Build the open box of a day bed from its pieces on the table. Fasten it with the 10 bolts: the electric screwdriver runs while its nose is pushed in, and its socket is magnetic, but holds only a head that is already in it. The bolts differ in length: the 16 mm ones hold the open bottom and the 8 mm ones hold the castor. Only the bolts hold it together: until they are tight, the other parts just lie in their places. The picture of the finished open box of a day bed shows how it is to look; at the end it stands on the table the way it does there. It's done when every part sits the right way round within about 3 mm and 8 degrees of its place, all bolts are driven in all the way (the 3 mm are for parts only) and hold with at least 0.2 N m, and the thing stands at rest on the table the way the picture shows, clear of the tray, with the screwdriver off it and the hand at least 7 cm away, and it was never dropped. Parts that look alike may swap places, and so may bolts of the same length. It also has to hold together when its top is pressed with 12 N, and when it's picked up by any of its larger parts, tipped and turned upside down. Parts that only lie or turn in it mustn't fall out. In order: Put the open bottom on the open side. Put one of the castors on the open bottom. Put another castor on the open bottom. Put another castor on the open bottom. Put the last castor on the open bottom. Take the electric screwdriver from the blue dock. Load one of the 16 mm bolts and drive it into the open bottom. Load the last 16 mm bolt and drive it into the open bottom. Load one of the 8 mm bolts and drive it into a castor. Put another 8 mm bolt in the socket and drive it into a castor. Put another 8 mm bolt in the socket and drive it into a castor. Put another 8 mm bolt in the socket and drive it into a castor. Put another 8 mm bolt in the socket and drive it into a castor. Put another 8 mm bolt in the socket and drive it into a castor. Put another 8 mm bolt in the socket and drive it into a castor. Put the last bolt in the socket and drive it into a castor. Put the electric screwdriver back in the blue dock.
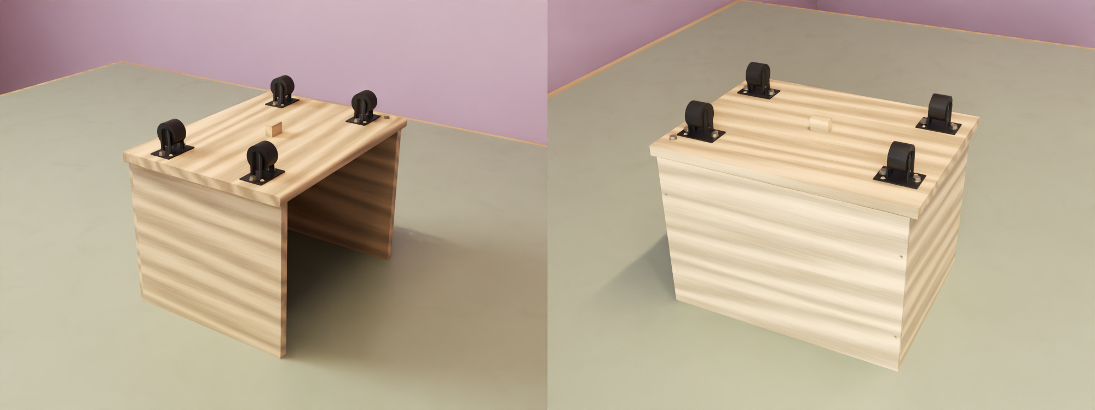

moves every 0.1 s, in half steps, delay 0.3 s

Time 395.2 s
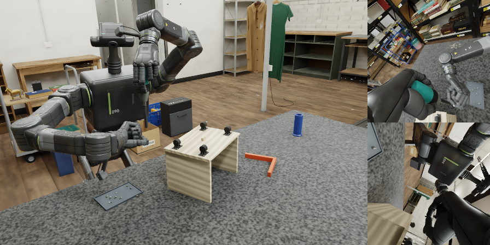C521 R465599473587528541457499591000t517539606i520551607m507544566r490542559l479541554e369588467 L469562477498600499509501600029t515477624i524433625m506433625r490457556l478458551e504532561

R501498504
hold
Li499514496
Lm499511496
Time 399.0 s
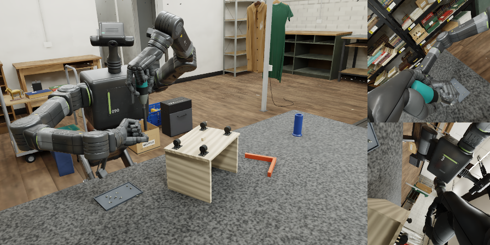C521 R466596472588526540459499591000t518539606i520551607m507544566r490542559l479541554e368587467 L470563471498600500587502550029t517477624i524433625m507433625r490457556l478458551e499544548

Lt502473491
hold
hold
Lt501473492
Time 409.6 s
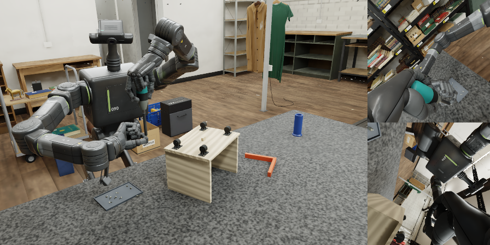C521 R465597472590511542458497591000t518539606i519551608m507545563r490543556l478542551e368591468 L470568471498600500588502548029t516477624i524434625m506434625r490457556l478458551e501545549

L501498506
L501500506500496500500
L501500506500482500500
L501500504500468500500
L503498505500460500500
L503498503498458500500
Rt501515490 L503496503498458500500
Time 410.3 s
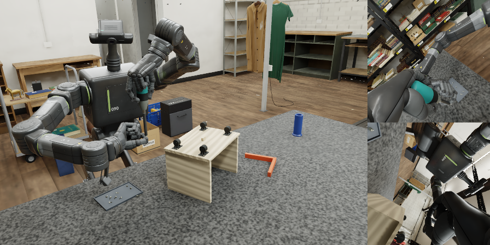C521 R465597472590511542458496591000t518539606i519551608m507545563r490543556l478542551e368591468 L470569472498600500586502551029t515477624i524434625m506434625r490457556l478458551e503545550

L501496504500458500500t504472492e514476524
Re504500499 L501496504500458500500
L500496502500458500500e503472522
L500502502500458500500
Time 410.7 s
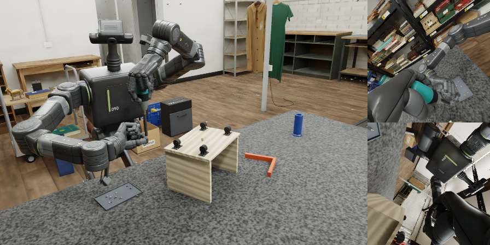C521 R465597472590511542458497591000t518539606i519551608m507545563r490543556l478542551e368591468 L470569473498600499569502572029t515477624i524434625m506434625r490457556l478458551e508543554

L500494502500458498500
L501498504500458498500
L501498504500458500500
L501496504498458500500e483470514
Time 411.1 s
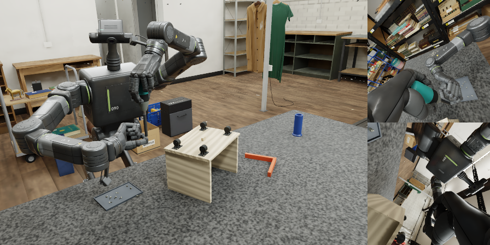C521 R465597472590511542458497591000t518539606i519551608m507545563r490543556l478542551e368590468 L469569475498600499546501589029t516478625i524434625m506434625r490457556l478458551e509538559

L501496504498458500500
L503496503500458500500
L500494502500462500500
Rt500513492i502489493 L499494504500476500500
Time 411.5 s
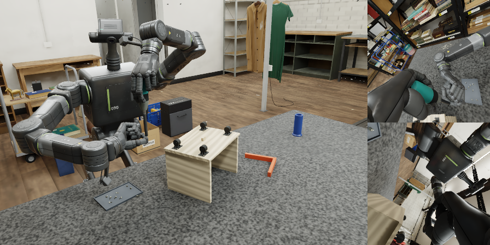C521 R465597472590511542458497591000t518539606i519551608m507545563r490543556l478542551e368590468 L468569476499600499520501598029t516478625i524434625m506434625r490457556l478458551e507532562

Rt500510494i502492495m500500501
Rt499506496i501495497m500499502r500499501l501499501 L501494504
Rt499504497i500497498m500499503r500499503l501498503
Rt500504498i500496498m500499504r500499504
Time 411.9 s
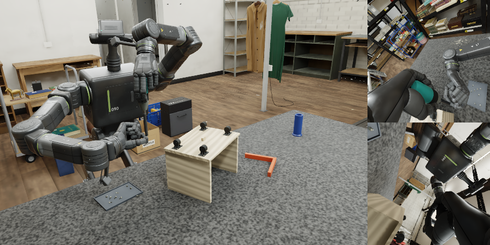C521 R465596472590511542458497591000t518540606i519551607m507545563r490543556l478542551e368591468 L467569477499600499496501600029t516478625i524434625m506434625r490457556l478458551e503528563

Rt501505498i501496498l500499503
Rt501506497i501495497
hold
Rt500507496i501494496
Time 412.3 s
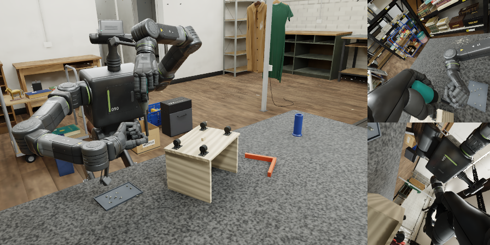C521 R465596472590511542458497591000t518540606i519550607m507544566r490542559l479540553e368591468 L467569477499600499495501600029t516478625i524434625m506434625r490457556l478458551e503528563

Rt501507496r500500499l500500499
Rt501508496i502493496
Rt501509495i502492495m500500499l500501499
R501500504
R501504504t501506496i501495496m500500501r500500501l501500501
R499510504t500503498i500499499m499501503r500498503l500500502
R498514502t500495500i499508500m499500504r500499505l500499505
R498514502t500494500i499509501m499501504r499501503l500499504
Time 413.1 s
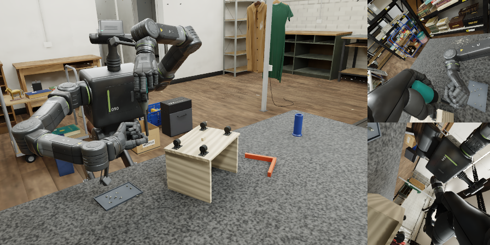C521 R465597472590511542458497591000t518541606i519550607m507544567r490542560l478541554e368591468 L467569477499600499495501600029t516478625i524434625m506434625r490457556l478458551e503528563

R500508502i499507501m500500502r500500503l501499503
Rm500500502l500500501 Lm500511496
R501500504m500500502l500500501
hold
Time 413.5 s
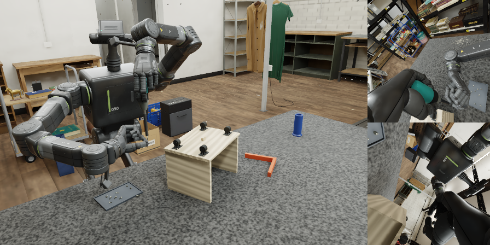C521 R465600472590511542459497591000t518537606i519558608m506544571r490541564l479539559e368592468 L467569477499600499495501600029t516478625i524434625m506434625r490457556l478458551e503528563

Rm500500501
Rm500499501
hold
hold
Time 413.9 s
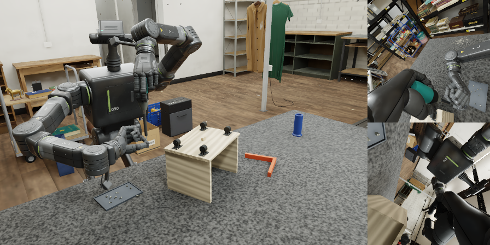C521 R465600472590511542458497591002t518535606i518559608m506544573r490540566l479539560e368593468 L467569477499600499495501600029t516478625i524434625m506434625r490457556l478458551e503528563

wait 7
Lt503472491
hold
hold
hold
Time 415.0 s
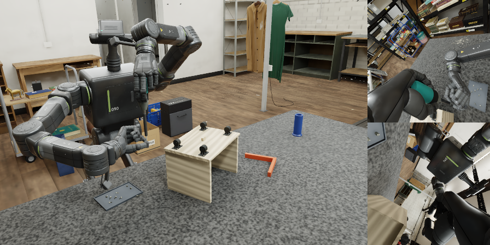C521 R465600472590511542458497591001t518535606i518559608m506543574r490540566l479539560e368593468 L467569477499600499495501600029t516478625i524434625m506434625r490457556l478458551e503528563

hold
hold
hold
hold
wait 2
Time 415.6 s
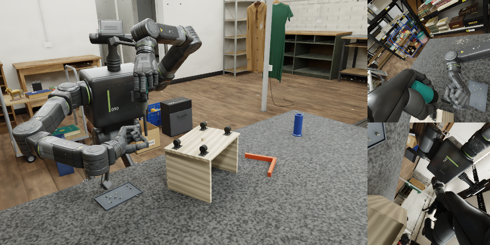C521 R465600472590511542458497591001t518535606i518559608m506543574r490540566l479539560e368593468 L467569477499600499495501600029t516477625i524434625m506433625r490457556l478458551e503528563

hold
hold
hold
hold
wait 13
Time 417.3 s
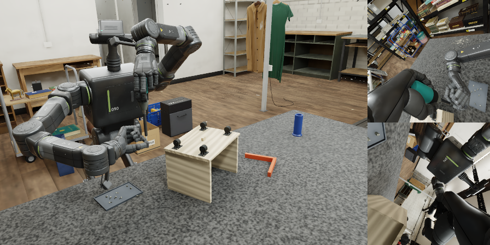C521 R465600472590511542458497591001t518535606i518559608m506543574r490540566l479539560e368593468 L467569477499600499495501600029t516477625i524434625m506433625r490457556l478458551e503528563

hold
hold
hold
hold
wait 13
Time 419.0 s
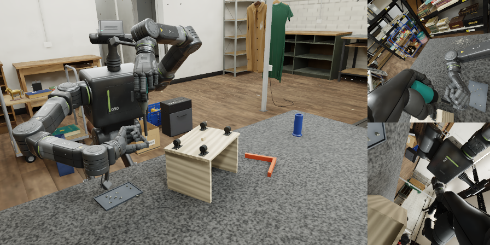C521 R465600472590511542458497591001t518535606i518559608m506543574r490540566l479539560e368593468 L467569477499600499495501600029t516477625i524434625m506433625r490457556l478458551e503528563

hold
hold
hold
hold
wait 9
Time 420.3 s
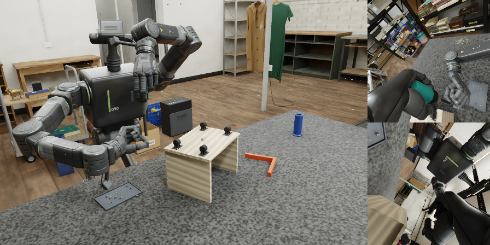C521 R465600472590511542458497591001t518535606i518559608m506543574r490540566l479539560e368593468 L467569477499600499495501600029t516477625i524434625m506433625r490457556l478458551e503528563

hold
hold
hold
hold
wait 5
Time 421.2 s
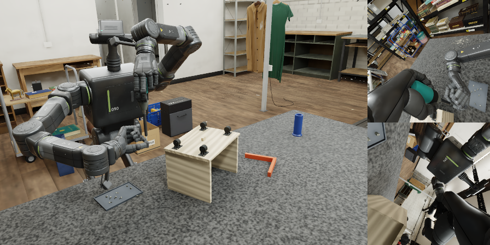C521 R465600472590511542458497591001t518535606i518559608m506543574r490540566l479539560e368593468 L467569477499600499495501600029t516477625i524434625m506433625r490457556l478458551e503528563

hold
hold
hold
hold
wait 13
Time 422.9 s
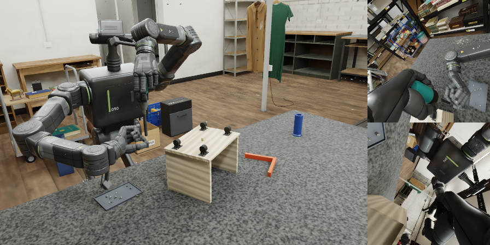C521 R465600472590511542458497591001t518535606i518559608m506543574r490540566l479539560e368593468 L467569477499600499495501600029t516477625i524434625m506433625r490457556l478458551e503528563

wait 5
L501492504
R500502502 L501486504
R498510502 L503476505
R490522500 L512464508
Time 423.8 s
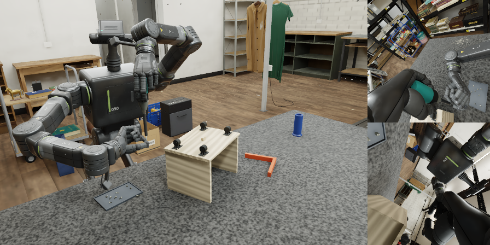C521 R465600472590511542458497591001t518535606i518559608m506543574r490540566l479539560e368593468 L467569477499600499495501600029t516477625i524434625m506433625r490457556l478458551e503528563

R483530498 L534462513500498500500e505492513
R480536494 L567472524
R485534495 L596488534
R494520499 L612498540e564516547
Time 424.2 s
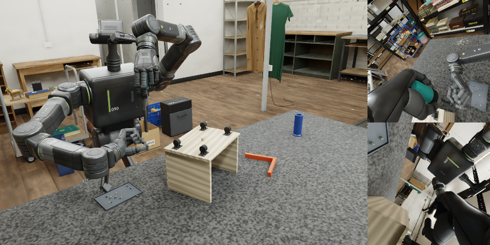C521 R464603472590511542458497591001t518535606i518559608m506543574r490540566l479539560e368594469 L468565478499600499495501600029t516477625i524434625m506433625r490457556l478458551e503527563

L614502542500498500500
L610500543
L606500542
L610500541e547524547
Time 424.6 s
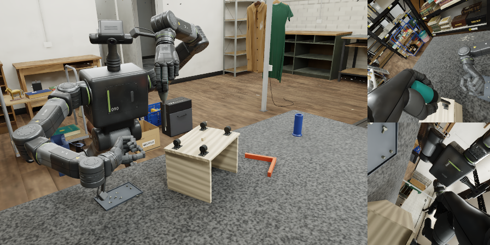C521 R462609471590511542459496591001t518535606i518559608m506543574r490540566l479539560e366596469 L486563483499600499494501600029t516477625i524434625m506433625r490457556l478458551e512528571

R498498502 L612504540500498500500
L612506540
L610504541e536528539
L610502541500498498500
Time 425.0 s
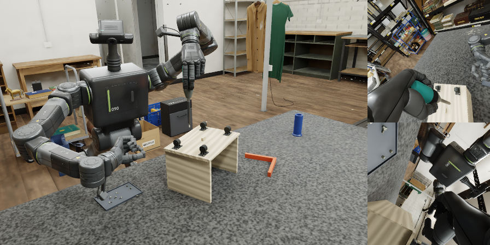C521 R461609471590511542459497591001t518535606i518559608m506543574r490540566l479539560e366596469 L507564491499600499494501600029t516477624i524434625m506433625r490457556l478458551e522533580

L612502540
L609502539e522524526
L596506534
L572516529500498500500
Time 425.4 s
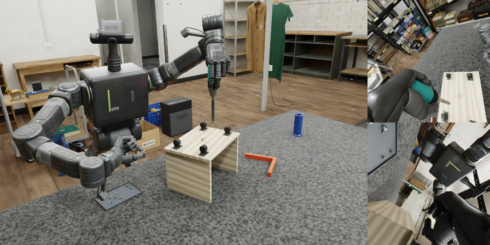C521 R461609471590511542459497591001t518535606i518559608m506543574r490540566l479539560e366596469 L529566498499600498492502600029t516477624i524434625m506433625r490457556l478458551e529538589

L543526519
L516530509
L501528504
L496522501
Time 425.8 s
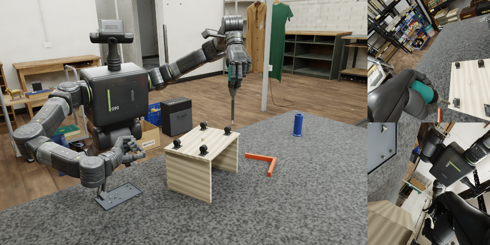C521 R462609471590511542458497591001t518535606i518559608m506543574r490540566l479539560e366596469 L546568504499600498491502600029t516477624i524434625m506433625r490457556l478458551e534542593

L497514503
hold
hold
hold
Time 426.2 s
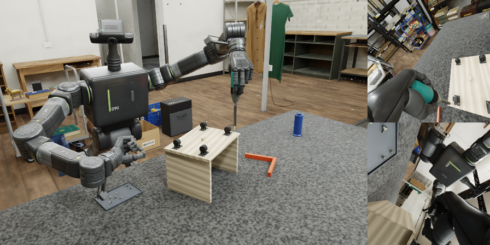C521 R462609471590511542458497591001t518535606i518559608m506543574r490540566l479539560e366596469 L547574504499600498491502600029t516477624i524434625m506433625r490457556l478458551e536546596

hold
Li497514496
hold
hold
Lm500512495
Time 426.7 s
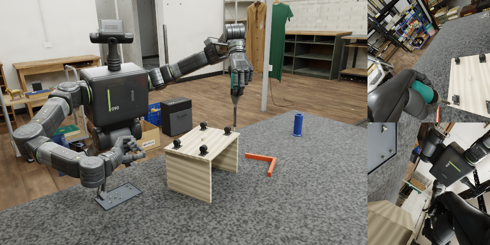C521 R462609471590511542458497591001t518535606i518559608m506543574r490540566l479539560e366596469 L547575504499600498491502600029t516477624i524434625m506433625r490457556l478458551e536546596

hold
hold
hold
hold
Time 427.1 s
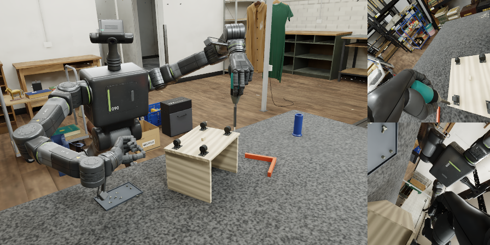C521 R462609471590511542459497591001t518535606i518559608m506543574r490540566l479539560e366596469 L547575504499600498491502600029t516477624i523433625m507433625r490457556l478458551e536546596

hold
L498496502
L497498503
L493500504
L493500504
Lt502473491
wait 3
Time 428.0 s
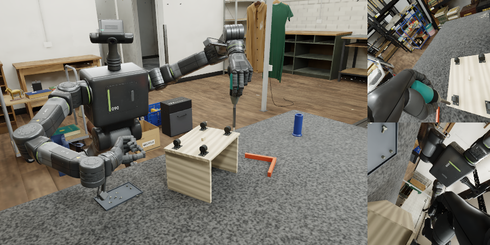C521 R462609471590511542458497591001t518535606i518559608m506543574r490540566l479539560e366596469 L546576505499600498491502600029t516477624i523433625m507433625r490457556l478458551e536546596

hold
hold
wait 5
Lt501473491
hold
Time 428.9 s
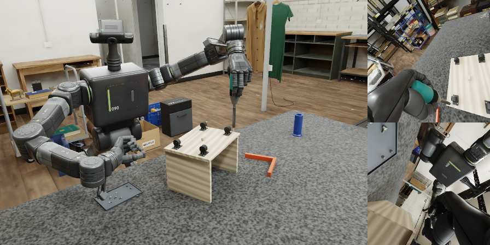C521 R462609471590511542458497591001t518535606i518559608m506543574r490540566l479539560e366596469 L546576505499600498491502600029t516477624i523433625m507433625r490457556l478458551e536546596

L498498502
L500500500
L500504498m499512495e497498497
L500502498i498514496
L500502498
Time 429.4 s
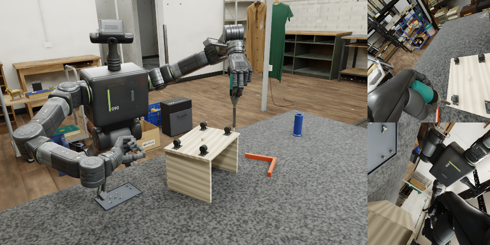C521 R462609471590511542458497591001t518535606i518559608m506543574r490540566l479539560e366596469 L546576505499600498491502600029t515477624i523433625m507433625r490457556l478458551e536546596

L498500500t503473492
L498504500
L498508502
L498496502
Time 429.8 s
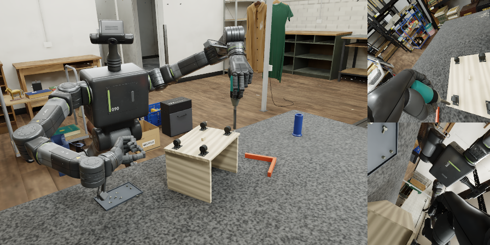C521 R462609471590511542458497591001t518535606i518559608m506543574r490540566l479539560e366596469 L547577504499600498491501600029t515477624i523433625m506433625r490457556l478458551e536546596

hold
hold
hold
hold
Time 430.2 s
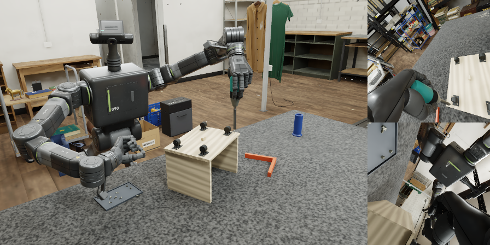C521 R461609471590511542459497591001t518535606i518559608m506543574r490540566l479539560e366596469 L546577504500600498491502600029t515477624i523433625m506433625r490457556l478458551e536547596

L498496502
hold
hold
hold
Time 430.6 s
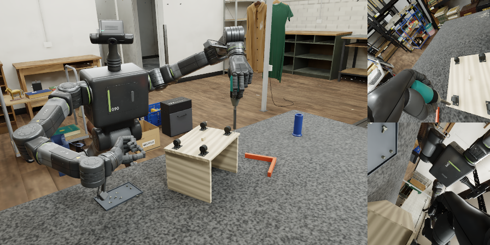C521 R462609471590511542458497591001t518535606i518559608m506543574r490540566l479539560e366596469 L546577504499600498491501600029t515477624i523433625m506433625r490457556l478458551e536546596

hold
hold
hold
hold
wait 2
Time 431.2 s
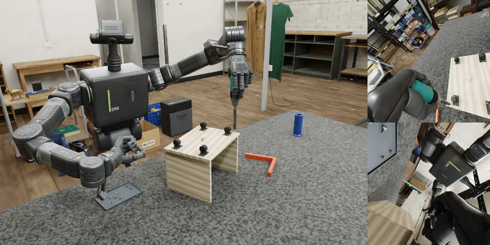C521 R462609471590511542458497591001t518535606i518559608m506543574r490540566l479539560e366596469 L547577504499600498491502600029t515477624i523433625m506433625r490457556l478458551e536546596

hold
L498494502
L498490502
L496488501
L492488502
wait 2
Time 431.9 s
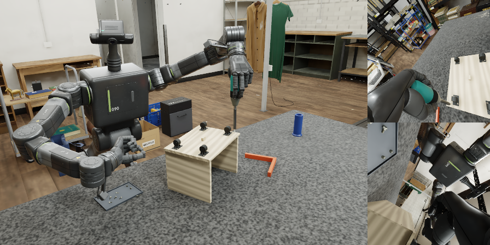C521 R462609471590511542458497591001t518535606i518559608m506543574r490540566l479539560e366596469 L547577504499600498491501600029t516477624i523433625m506433625r490457556l478458551e536546596

hold
hold
hold
hold
hold
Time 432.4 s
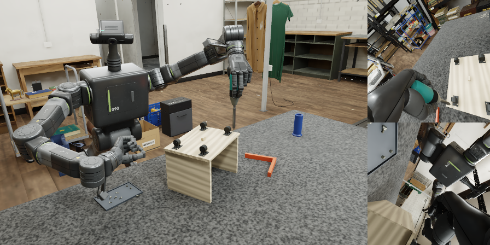C521 R462609471590511542458497591001t518535606i518559608m506543574r490540566l479539560e366596469 L546576504499600498491502600029t516477624i523433625m506433625r490457556l478458551e536546596

hold
hold
hold
Lt502473492
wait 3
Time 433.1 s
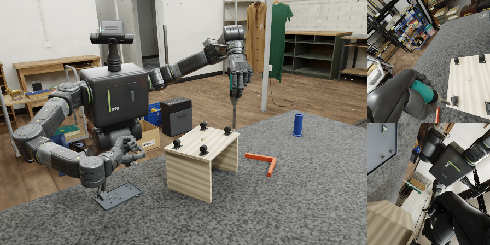C521 R462609471590511542458497591001t518535606i518559608m506543574r490540566l479539560e366596469 L546576504499600498491502600029t516477624i523433625m506433625r490457556l478458551e536546596

hold
L498498502
L500502500
L500504500
L500504500
L498502502
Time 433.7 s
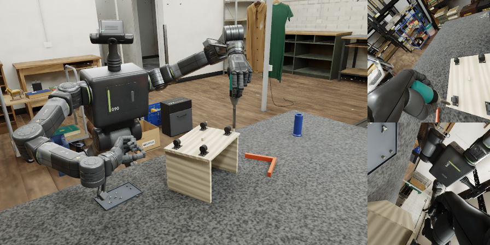C521 R462609471590511542458497591001t518535606i518559608m506543574r490540566l479539560e366596469 L546576504499600498491502600029t515477624i523433625m506433625r490457556l478458551e536546596

L498504502
L498504502
L498506502
L498506502
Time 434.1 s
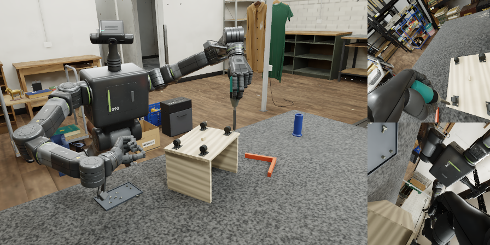C521 R462609471590511542458497591001t518535606i518559608m506543574r490540566l479539560e366596469 L546578504499600498491502600029t515477624i523433625m506433625r490457556l478458551e536547596

L498508502
L498506502
L498496502
hold
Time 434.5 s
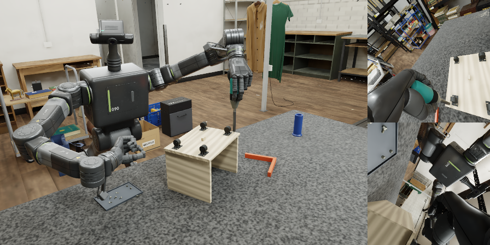C521 R462609471590511542458497591001t518535606i518559608m506543574r490540566l479539560e366596469 L546580504499600498491502600029t515477624i523433625m506433625r490457556l478458551e537548596

hold
hold
hold
L498496502
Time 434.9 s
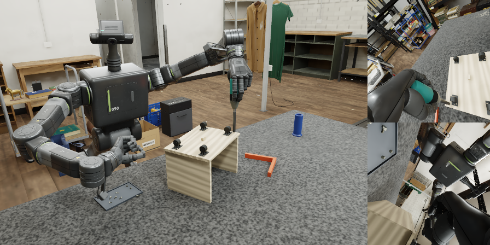C521 R461609471590511542459497591001t518535606i518559608m506543574r490540566l479539560e366596469 L546580504499600498491502600029t515477624i523433625m506433625r490457556l478458551e537548596

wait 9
L498500502
L498502502
L498506502
L498508502
hold
